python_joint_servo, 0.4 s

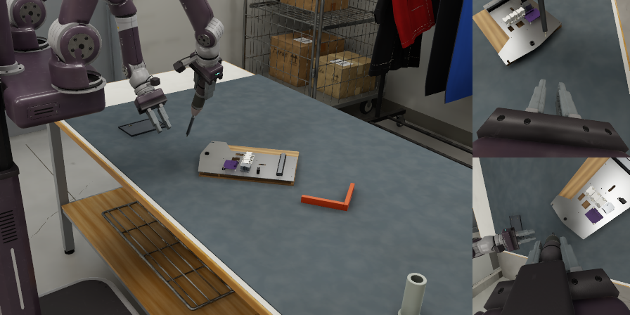R joints 7 17 42 94 57 32 -64, 458 -138 256, 19 42 -89, 16 -91 -39, 36. L joints 1 51 50 72 91 40 -8, 422 50 74, 10 -65 -75, -98 7 -19, 24. Torso joints 810. Base. Camera -430 -1482 845, 54 71 -45, 80 -59 2
right.servo_j([0.119, 0.293, 0.729, 1.635, 0.993, 0.553, -1.115])
right.gripper.move(0.036)
left.servo_j([0.021, 0.892, 0.874, 1.264, 1.582, 0.706, -0.134])
left.gripper.move(0.024)
torso.move(0.810)
base.move(0.000, 0.000, 0.000)

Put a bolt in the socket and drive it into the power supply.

right.servo_j([0.087, 0.501, 0.466, 1.599, 0.482, 0.397, -0.525])
right.gripper.move(0.026)
left.servo_j([0.024, 0.818, 0.891, 1.229, 1.435, 0.498, -0.385])
